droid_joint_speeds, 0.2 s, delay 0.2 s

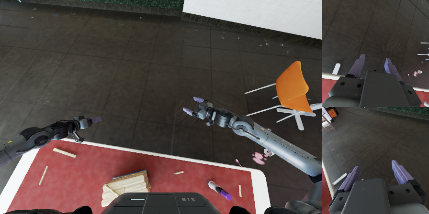R joints 24 69 -57 119 -13 -11 60, 478 -188 312, 60 60 -53, 71 -71 0, 94. L joints 2 94 -46 113 -14 -4 106, 399 438 245, 49 -25 -83, -1 -96 29, 60. Torso joints 591. Base. Head 0 69. Camera 216 0 938, 36 0 -93, 0 -100 0

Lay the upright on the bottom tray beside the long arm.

[0.00, 0.00, 0.00, 0.00, 0.00, 0.00, 0.00, 0.00, -0.06, 0.17, -0.19, -0.26, -0.10, 0.18, 0.65, 0.37, 0.000, 0.000, 0.000, 0.00, 0.00, 0.00]
